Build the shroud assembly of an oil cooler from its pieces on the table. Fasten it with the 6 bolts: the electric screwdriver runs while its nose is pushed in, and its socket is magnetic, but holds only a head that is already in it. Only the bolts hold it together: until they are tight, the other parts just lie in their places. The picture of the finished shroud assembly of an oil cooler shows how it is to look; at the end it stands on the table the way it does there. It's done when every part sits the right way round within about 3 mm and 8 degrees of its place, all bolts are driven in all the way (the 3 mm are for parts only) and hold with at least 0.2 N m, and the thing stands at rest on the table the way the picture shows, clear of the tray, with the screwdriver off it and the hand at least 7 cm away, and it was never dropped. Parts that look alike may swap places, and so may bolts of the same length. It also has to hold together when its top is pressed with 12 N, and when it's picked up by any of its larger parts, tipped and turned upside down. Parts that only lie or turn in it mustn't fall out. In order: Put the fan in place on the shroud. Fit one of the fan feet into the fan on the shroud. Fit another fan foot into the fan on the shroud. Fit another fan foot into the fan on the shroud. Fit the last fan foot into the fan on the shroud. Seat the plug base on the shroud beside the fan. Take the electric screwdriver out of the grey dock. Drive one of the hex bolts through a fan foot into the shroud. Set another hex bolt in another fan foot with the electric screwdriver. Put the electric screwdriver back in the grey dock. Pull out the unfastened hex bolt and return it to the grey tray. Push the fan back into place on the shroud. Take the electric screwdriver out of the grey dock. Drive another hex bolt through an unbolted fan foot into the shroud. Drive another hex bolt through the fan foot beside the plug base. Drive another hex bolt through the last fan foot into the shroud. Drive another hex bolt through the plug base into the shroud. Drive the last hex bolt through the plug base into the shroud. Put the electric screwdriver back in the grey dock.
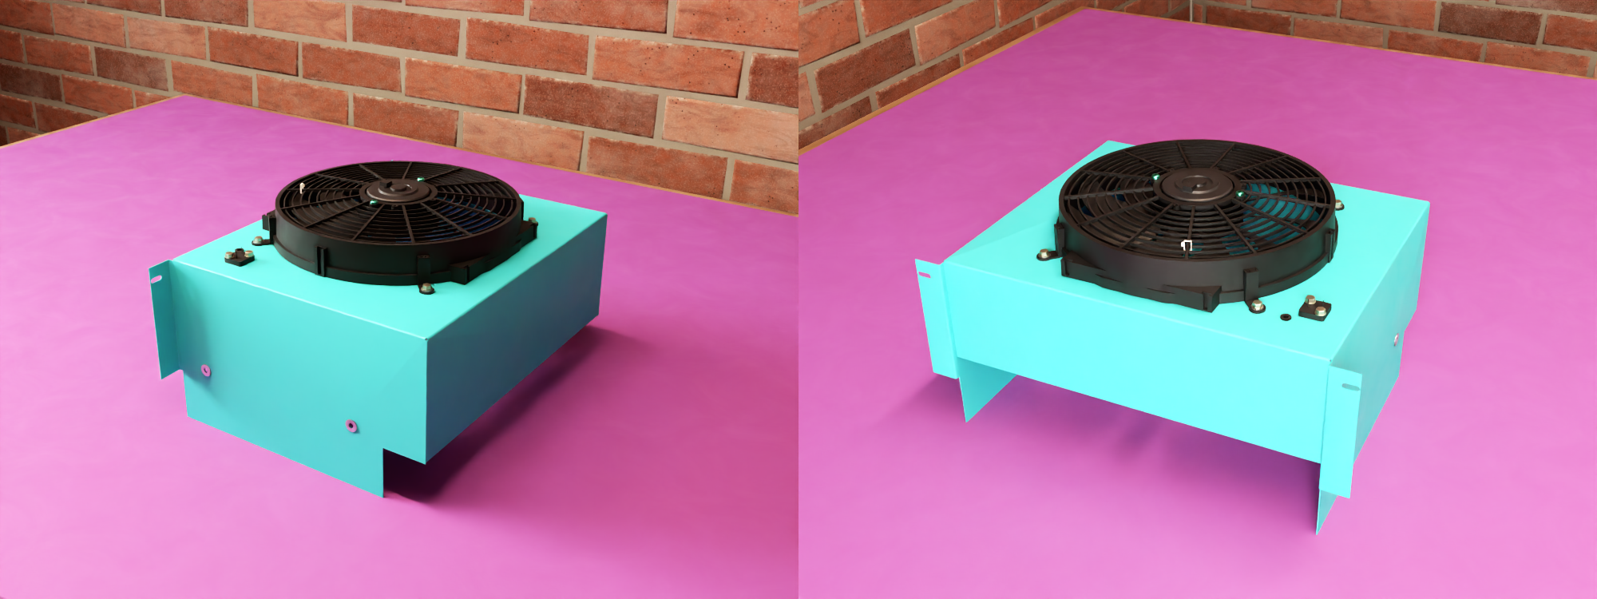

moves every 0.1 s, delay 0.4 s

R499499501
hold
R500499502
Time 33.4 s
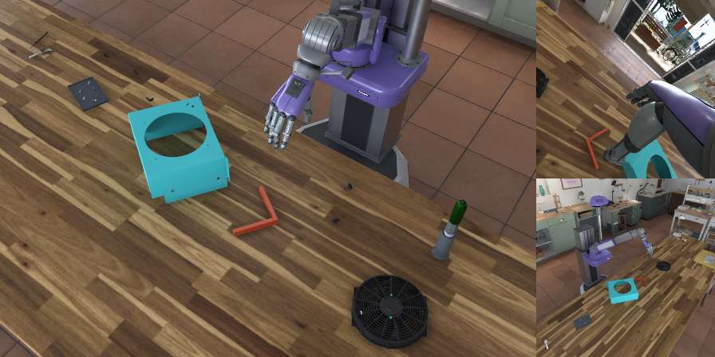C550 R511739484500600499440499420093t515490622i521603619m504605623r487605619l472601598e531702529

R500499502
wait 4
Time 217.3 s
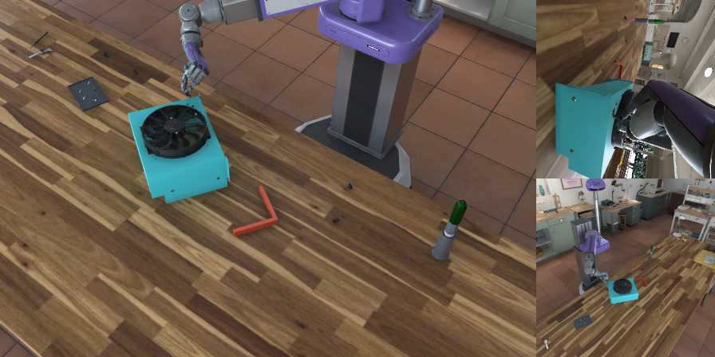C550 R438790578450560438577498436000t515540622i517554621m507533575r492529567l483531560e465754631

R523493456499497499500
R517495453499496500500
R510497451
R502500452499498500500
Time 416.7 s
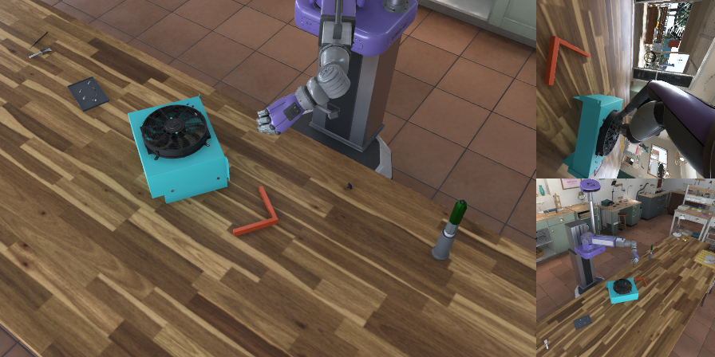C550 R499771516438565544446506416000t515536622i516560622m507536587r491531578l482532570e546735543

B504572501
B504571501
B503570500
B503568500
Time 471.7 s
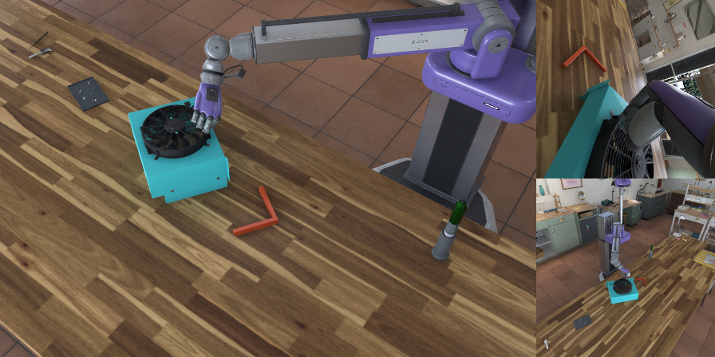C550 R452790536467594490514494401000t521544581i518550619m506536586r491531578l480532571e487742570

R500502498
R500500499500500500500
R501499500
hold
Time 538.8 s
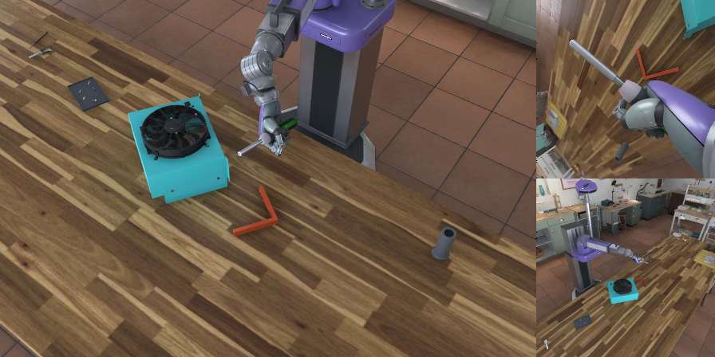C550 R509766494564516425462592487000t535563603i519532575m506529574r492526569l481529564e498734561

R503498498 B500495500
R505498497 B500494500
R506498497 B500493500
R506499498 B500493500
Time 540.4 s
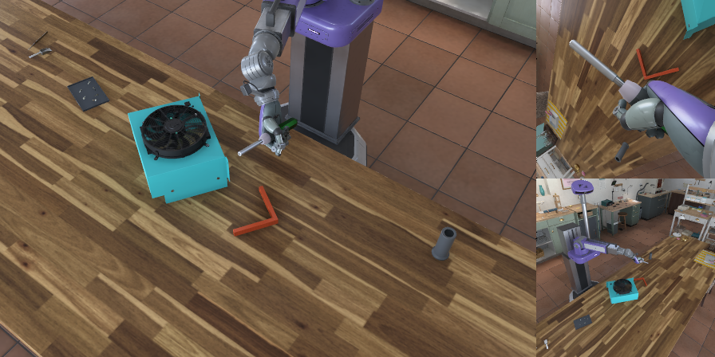C550 R509767494564516425462592488000t535563603i519532575m506529574r492526569l481529564e495734562

R511498494 B500486500
R512499493 B500486500
R512498493 B500485500
R512498492 B500485500
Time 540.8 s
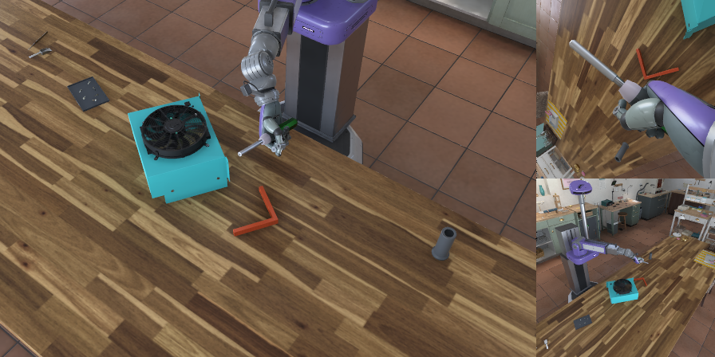C550 R509766494564516425462592487000t535563603i519532575m506529574r492526569l481529564e495734562

R512498493 B500485500
R513498492 B500484500
R513498492 B500484500
R513498492 B500484500
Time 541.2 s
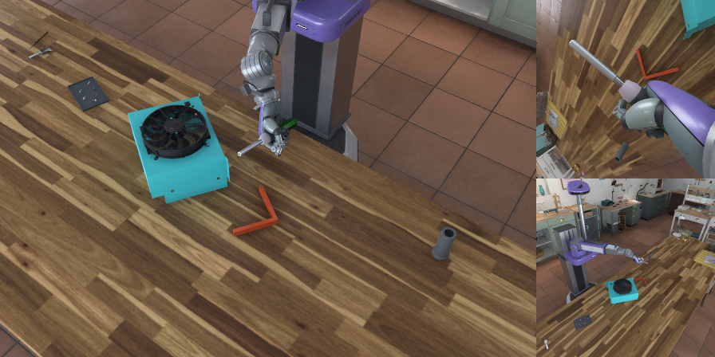C550 R509766494564516425462592487000t535563603i519532575m506529574r492526569l481529564e494734562

R514499491 B500483500
R514498491 B500483500
R514498492 B500483500
R514498491 B501483500
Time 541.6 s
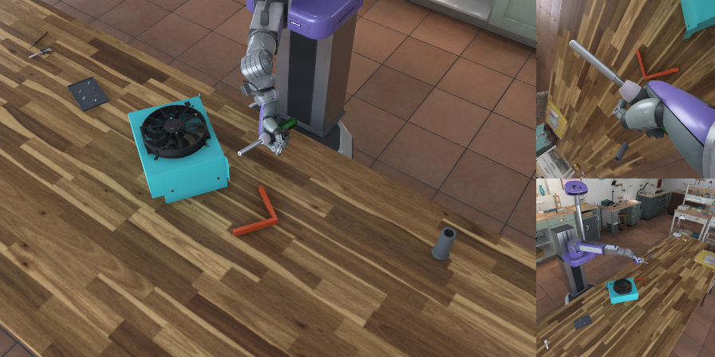C550 R509766494564516425462592487000t535563603i519532575m506529574r492526569l481529564e493734563

R514498491 B501483500
R514498491 B500482500
R514498492 B500482500
R514498492 B500482500
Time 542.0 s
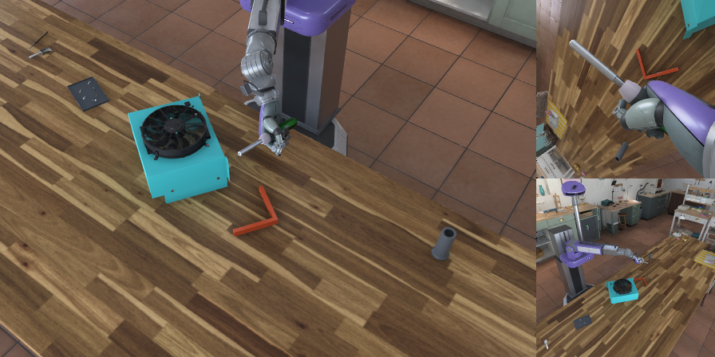C550 R509766495564516425462592487000t535563603i519532575m506529574r492526569l481529564e492734563

R514499491 B500483500
R514498490 B500483500
R515498490 B500483500
R515498491 B500482500
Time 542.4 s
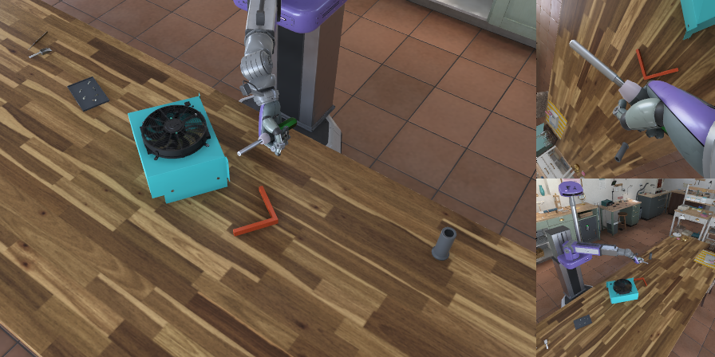C550 R509766495564516425462592487000t535563603i519532575m506529574r492526569l481529564e490734563

R514498492 B500482500
R514498491 B500482500
R514498491 B500483500
R514498491 B500483500
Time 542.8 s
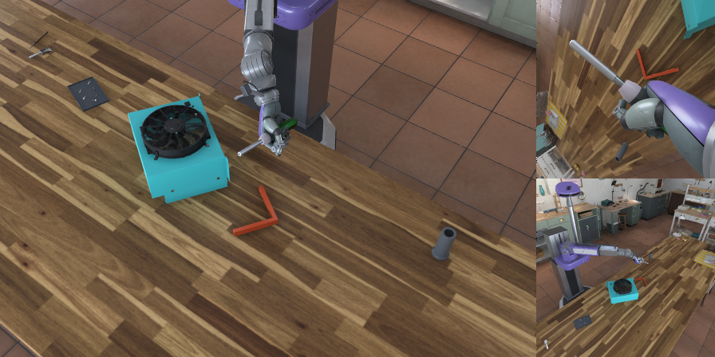C550 R509766494564516425462592487000t535563603i519532575m506529574r492526569l481529564e490734563

R513498492l501501492 B500483500
R514498492 B501483500
R514498491 B501483500
R513498491 B500483500
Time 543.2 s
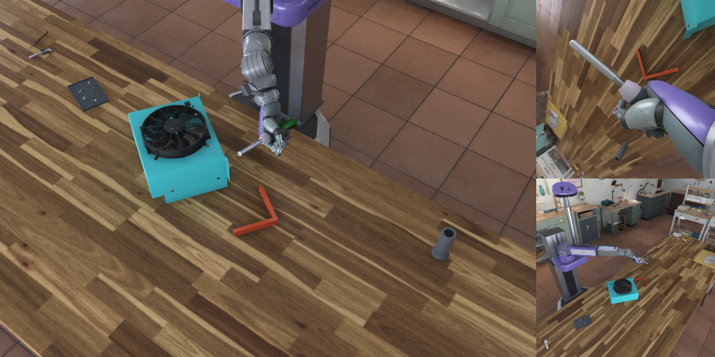C550 R509766494564516425462592487000t535563603i519532575m506529574r492526569l481529564e489734563

R513498492 B500484500
R513497493 B500484500
R513498492l502500492 B500484500
R512498492 B500484500
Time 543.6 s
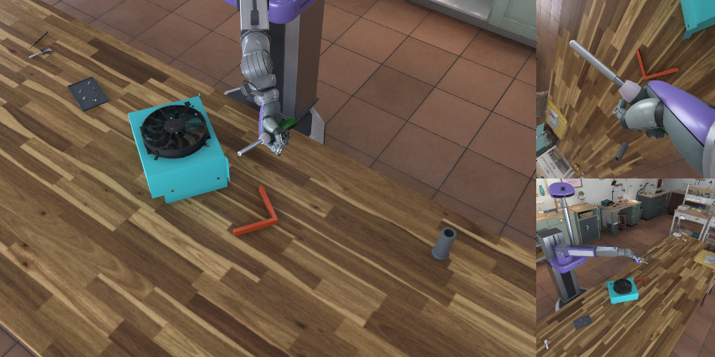C550 R509766494564516425462592487000t535563603i519532575m506529574r492526569l481529564e488734563

R512498492 B500485500
R512498493 B500486500
R512498493 B500486500
R511498493 B500486499
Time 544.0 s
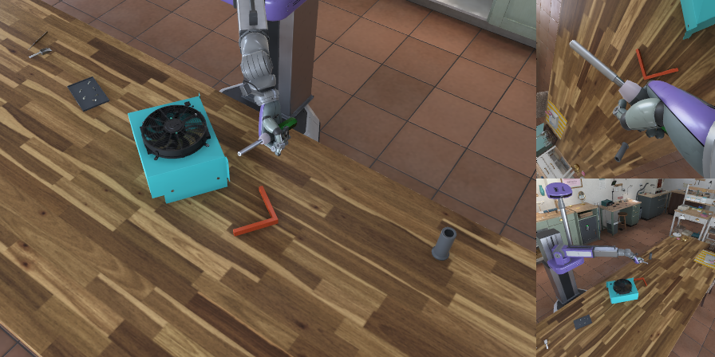C550 R509766495564516425462592487000t535563603i519532575m506529574r492526569l481529564e487734563

R511498493 B500486499
R510498494 B500487500
R510498495 B500488500
R510498494l502500493 B501488500
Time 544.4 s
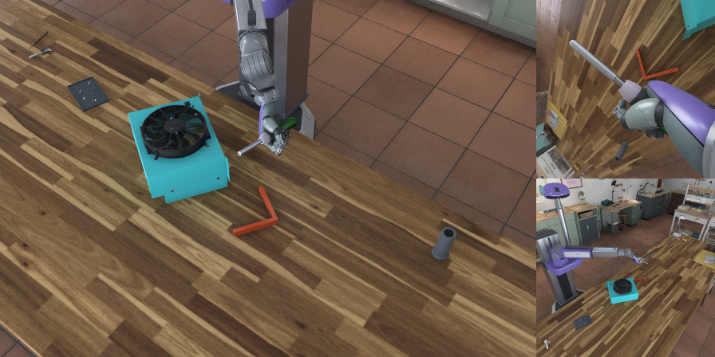C550 R509766495564516425462592487000t535563603i519532575m506529574r492526569l481529564e486734563

R509498494 B501488500
R508498495 B500489500
R509498496 B500490500
R509498496 B500490500
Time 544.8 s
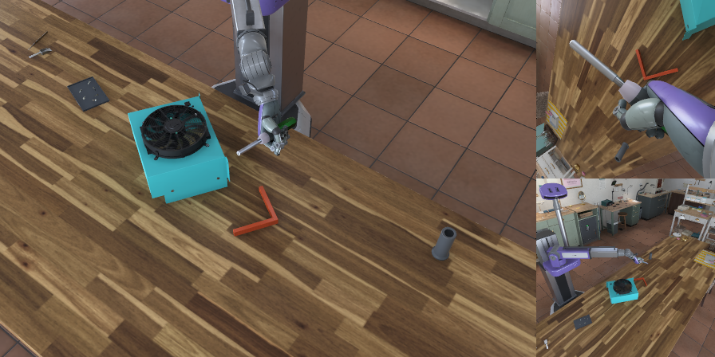C550 R509766495564516425462592487000t535563603i519532575m506529574r492526569l481529564e485734563

R508498495 B500490500
R506497496 B500491500
R506498497 B500492500
R506498497 B500492500
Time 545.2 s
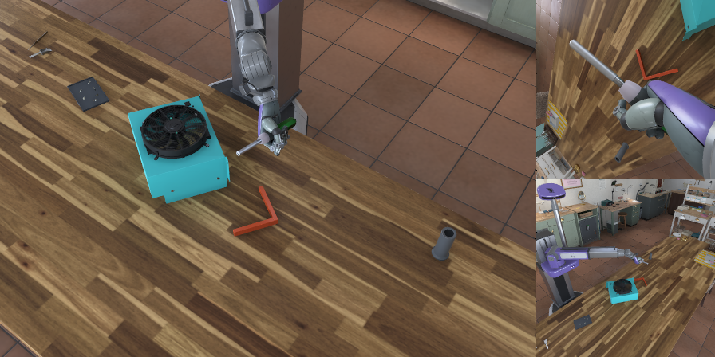C550 R509766495564516425462592487000t535563603i519532575m506529574r492526569l481528564e485734563

R505498497 B500493500
R505498497 B500494500
R505498498 B500494500
R504498499 B500495500
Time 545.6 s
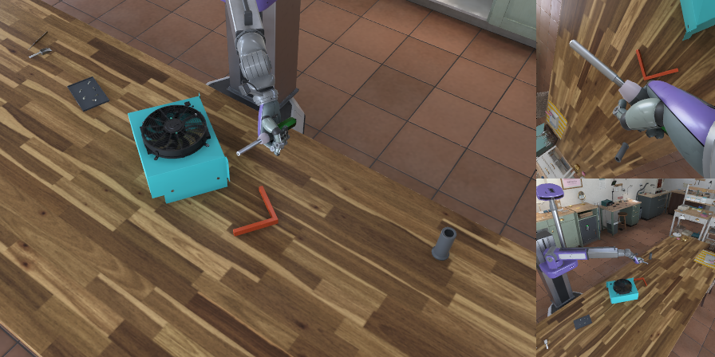C550 R508766495564516425462592487000t535563603i519532575m506529574r492526569l481528564e484734563

R503497499 B500495500
R503498499 B500496500
R502498500 B500497500
R502498500 B500498500
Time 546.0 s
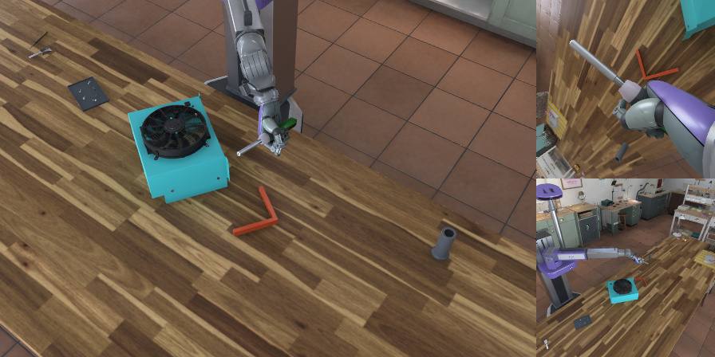C550 R508766495564516425462592488000t535563603i519532575m506529574r492526569l481528564e484734563

R502498500 B500498500
hold
R500498501
Rl502501492
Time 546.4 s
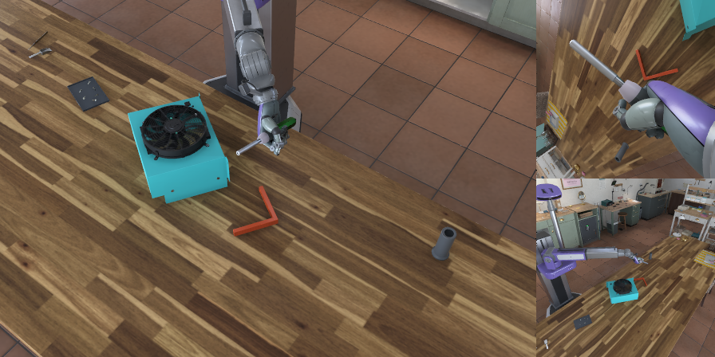C550 R508766495564516425462592487000t535563603i519532575m506529574r492526569l481528564e484734563

hold
hold
hold
hold
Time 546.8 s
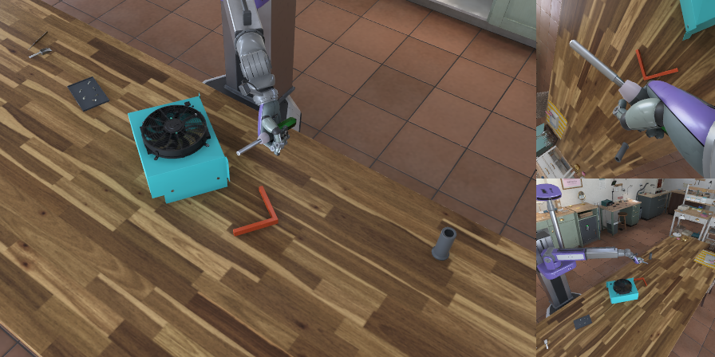C550 R508766495564516425462592487000t535563603i519532575m506529574r492526569l481528564e484734563

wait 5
R500498501500500500500
hold
hold
R499498502
hold
R500498503l502500493
R506498509
R513498518
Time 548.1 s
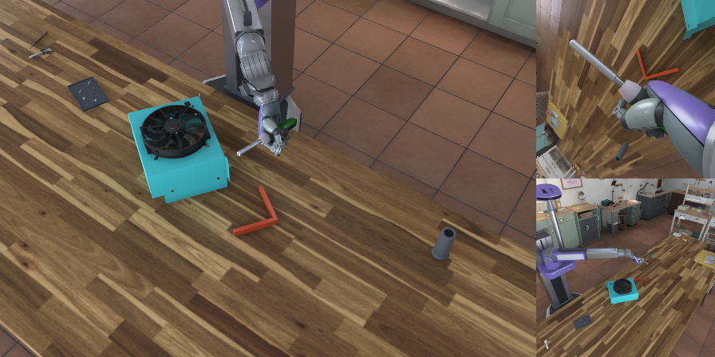C550 R508766494564516425462592487000t535563603i519532575m506529574r492526569l481529564e484734563

R520497527
R524497534
R528497538l502501493
R528498538
